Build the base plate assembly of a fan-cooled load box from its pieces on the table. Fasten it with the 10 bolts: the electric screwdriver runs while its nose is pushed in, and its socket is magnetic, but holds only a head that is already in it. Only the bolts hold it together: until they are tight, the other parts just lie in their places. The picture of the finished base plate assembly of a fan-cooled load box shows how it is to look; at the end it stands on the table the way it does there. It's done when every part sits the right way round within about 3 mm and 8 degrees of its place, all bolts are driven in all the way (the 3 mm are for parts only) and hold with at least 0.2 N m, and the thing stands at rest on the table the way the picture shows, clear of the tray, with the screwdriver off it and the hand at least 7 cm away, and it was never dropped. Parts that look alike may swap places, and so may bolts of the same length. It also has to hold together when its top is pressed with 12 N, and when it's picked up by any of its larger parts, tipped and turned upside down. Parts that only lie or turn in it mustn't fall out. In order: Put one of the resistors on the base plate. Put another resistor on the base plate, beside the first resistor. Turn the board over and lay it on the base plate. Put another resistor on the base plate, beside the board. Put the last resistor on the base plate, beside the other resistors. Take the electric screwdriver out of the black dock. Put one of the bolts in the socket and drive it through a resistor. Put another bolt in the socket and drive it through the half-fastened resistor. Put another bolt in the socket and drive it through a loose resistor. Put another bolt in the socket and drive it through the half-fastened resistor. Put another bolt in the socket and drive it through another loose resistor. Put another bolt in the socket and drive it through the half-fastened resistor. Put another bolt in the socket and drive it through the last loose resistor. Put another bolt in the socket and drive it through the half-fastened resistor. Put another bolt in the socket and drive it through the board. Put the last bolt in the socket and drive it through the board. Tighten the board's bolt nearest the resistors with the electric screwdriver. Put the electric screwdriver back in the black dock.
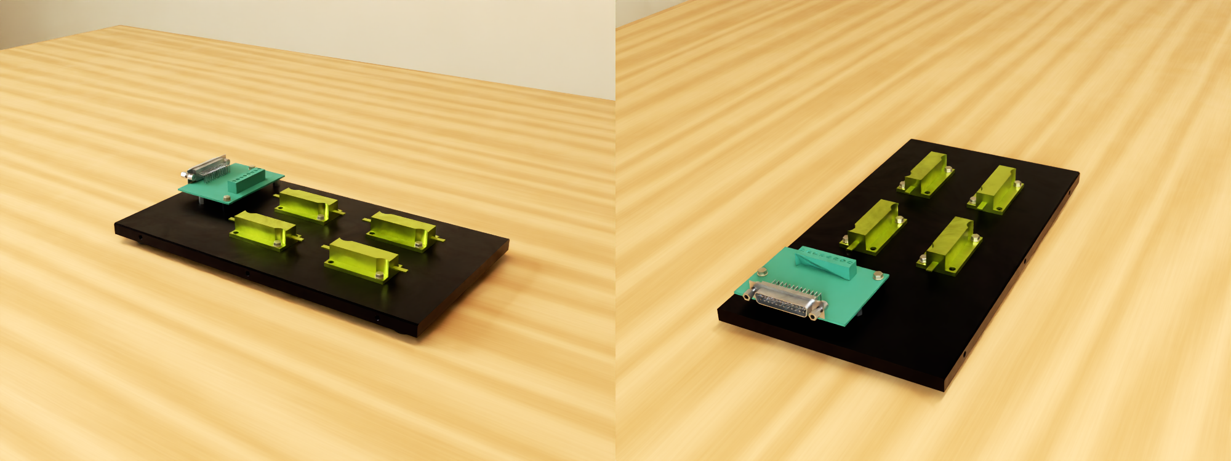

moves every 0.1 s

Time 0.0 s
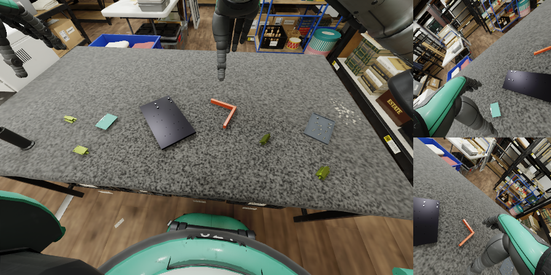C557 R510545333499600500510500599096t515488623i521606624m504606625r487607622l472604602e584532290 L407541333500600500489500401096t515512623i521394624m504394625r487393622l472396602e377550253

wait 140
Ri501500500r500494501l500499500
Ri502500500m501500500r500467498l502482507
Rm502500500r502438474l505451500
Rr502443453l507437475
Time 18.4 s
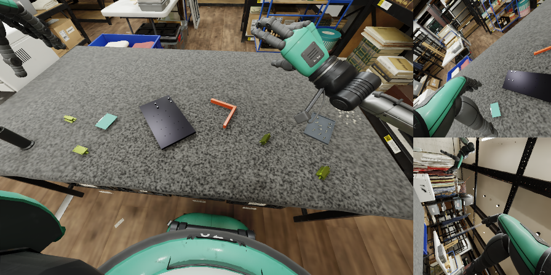C557 R543551352463534586438421505096t515488623i524605624m506606625r490540567l479539560e623553242 L407541333500600500489500401096t515512623i521394624m504394625r487393622l472396602e377549253

R536558499447511524500
R532556491451511521500
R531553485459511508500e508483482
R534549480468508492500e507480483
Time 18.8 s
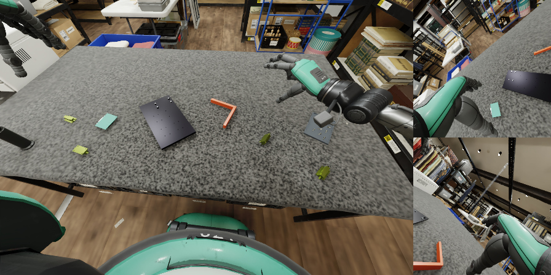C557 R556574347463573558460432561096t515488623i524605624m506606625r490540567l479539560e626548234 L407541333500600500489500401096t515512623i521394624m504394625r487393622l472396602e377549253

R535545474473504483500
R533539469476502483500
R530534466477501484500
R527527466479500486500
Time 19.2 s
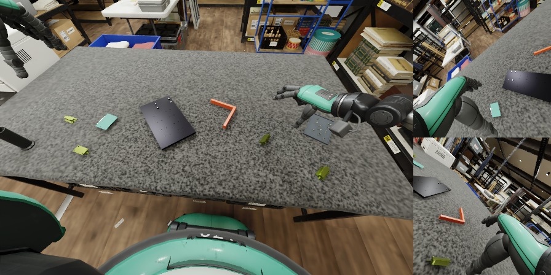C557 R569591334484594530450466579096t515488623i524605624m506606625r490540567l479539560e628540228 L407541333500600500489500401096t515512623i521394624m504394625r487393622l472396602e377550253

R524522467481499488500
R520517469483499490500
R517513472485498492500
R513509476488498494500
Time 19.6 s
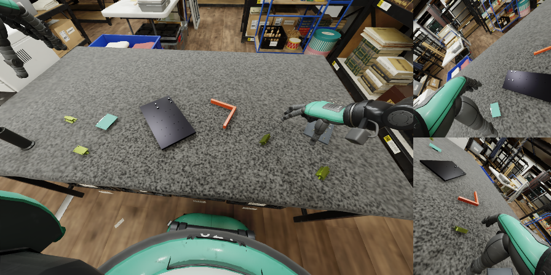C557 R578598320496600508445491583096t515488623i524605624m506606625r490540567l479539560e629535223 L407541333500600500489500401096t515512623i521394624m504394625r487393622l472396602e377550253

R510507481491499496500
R507505486493499497500
R505502492495499498500
R502500496
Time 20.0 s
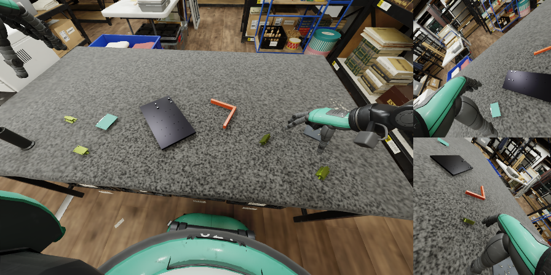C557 R581600315500600500444500583096t515488623i524605624m506606625r490540567l479539560e629533221 L407541333500600500489500401096t515512623i521394624m504394625r487393622l472396602e377550253

hold
R500500500
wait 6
R503501497
R507502494501499500500t500501500i500498501m500499500
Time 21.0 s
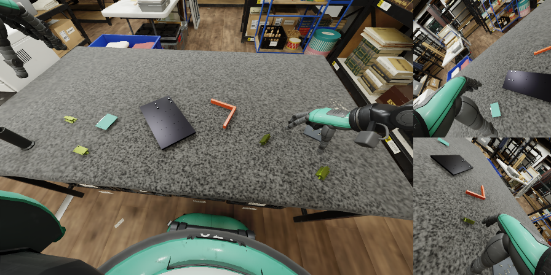C557 R581600315500600500444500583096t515488623i524605624m506606625r490540567l479539560e629532221 L407541333500600500489500401096t515512623i521394624m504394625r487393622l472396602e377550253

R511504490t500503501i500497501r500500499
R514506487501498500500t500508502i500493502m500496501r500500498l500500499
R515507486500497501500t500521504i499486502m500488501r500500497l500500497
R515507486501497501500t501533503i499482502m500482500r500500497
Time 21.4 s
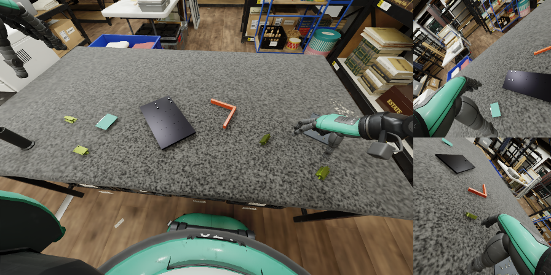C557 R586602310499600501442499581088t515496625i523598626m506602626r490540565l479539559e629527217 L407541333500600500489500401096t515512623i521394624m504394625r487393622l472396602e377550253

R512505488t501533502i499483501m500482500r500500497l501500497
R508503491500499500500t502531496i499483499m500484498r500500497l501501498
R506501494500499500500t501517495i500489498r500500497l501501498
R505502495500499500500t499492497i501494498m500490499r500500502l500500504
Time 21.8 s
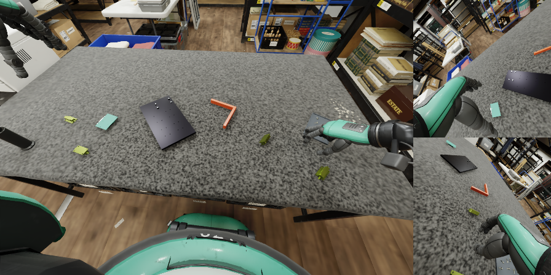C557 R589604306499600501440498580029t517534624i522576626m506580625r490540561l479540555e628523214 L407541333500600500489500401096t515512623i521394624m504394625r487393622l472396602e377550253

R506502493500499500500t498484500m500495501r500499503
R508503491500498501500t498489501i501498500m500501501r500500505l500499504
R513505487501498501500i501497500m500498500
R519508483501497501500t500502500i500499500m500499500
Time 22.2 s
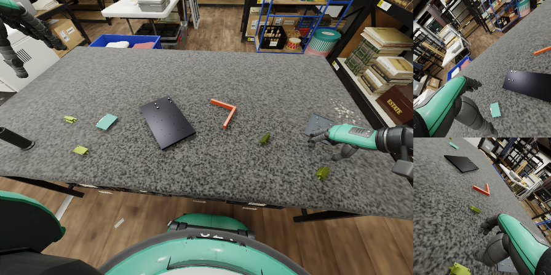C557 R593605303498600502438497579039t515521624i524573625m506577625r491540566l479539560e627521211 L407541333500600500489500401096t515512623i521394624m504394625r487393622l472396602e377550253

R522509479501496501500t501512498i500495499m500492499r500501499l500500498
R521508478501496501500t502522494i499490498m500488497r500500497l500500497
R517507481501497500500t502525492i499488497m500487496l501500497
R513506487501498500500t499492502i500502501m500501501r500500501l500500501
